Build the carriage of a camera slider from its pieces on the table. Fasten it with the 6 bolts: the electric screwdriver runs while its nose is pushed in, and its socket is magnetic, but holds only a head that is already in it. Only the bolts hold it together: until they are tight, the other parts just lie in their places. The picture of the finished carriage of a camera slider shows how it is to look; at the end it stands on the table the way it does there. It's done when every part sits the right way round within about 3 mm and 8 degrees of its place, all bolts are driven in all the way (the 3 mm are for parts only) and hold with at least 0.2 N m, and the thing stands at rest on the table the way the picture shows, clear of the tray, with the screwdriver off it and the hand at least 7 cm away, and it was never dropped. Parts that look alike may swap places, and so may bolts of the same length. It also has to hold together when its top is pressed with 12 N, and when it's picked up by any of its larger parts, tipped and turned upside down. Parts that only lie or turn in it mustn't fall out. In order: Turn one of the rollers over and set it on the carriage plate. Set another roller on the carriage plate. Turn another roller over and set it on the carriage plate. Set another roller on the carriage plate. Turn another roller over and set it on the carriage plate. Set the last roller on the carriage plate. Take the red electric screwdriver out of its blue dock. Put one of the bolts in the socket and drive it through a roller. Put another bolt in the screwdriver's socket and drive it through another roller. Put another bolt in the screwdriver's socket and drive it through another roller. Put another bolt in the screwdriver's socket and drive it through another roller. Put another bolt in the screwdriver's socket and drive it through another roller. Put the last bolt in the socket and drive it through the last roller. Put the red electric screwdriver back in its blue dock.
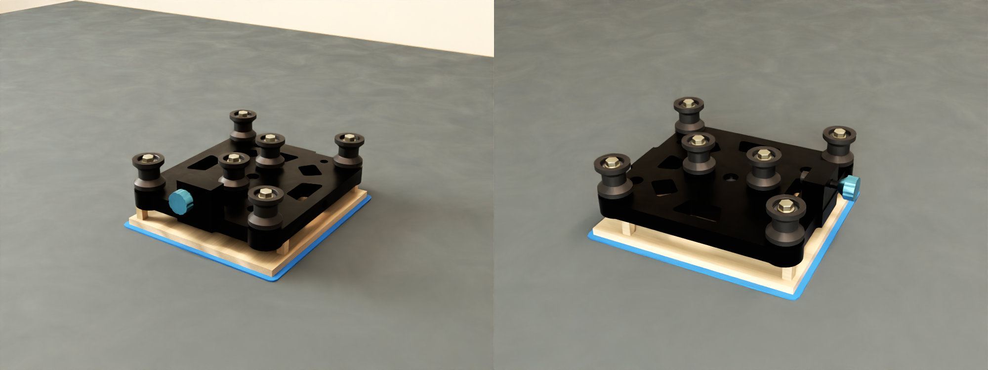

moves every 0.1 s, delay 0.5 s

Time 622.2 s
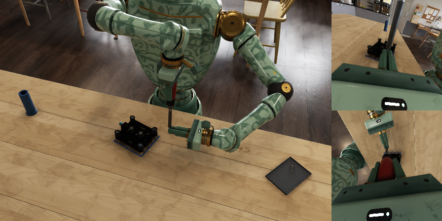C545 R508664428501600500462500407034e449615469 L505709428405510530530500595002e612680456

R500499501500508500500
hold
hold
hold
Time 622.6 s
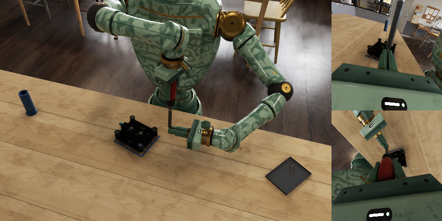C545 R508664427501600499436500423034e449616469 L505709428405510530530500595002e612681456

hold
hold
hold
hold
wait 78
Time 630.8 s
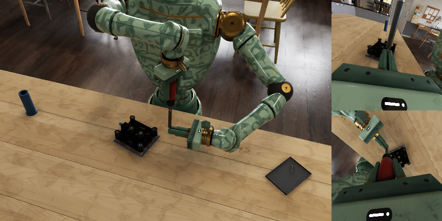C545 R508664427501600499429500430034e449616469 L505709428405510529530500595002e612681456

L500499501500500500514
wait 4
R496498502 L505499499
R488497504500499500500 L512498496
R482497504500495500500 L520499494504499497500
R480497501500488500500 L527500493511499492500
R482498498500484500500 L528501492518497487500
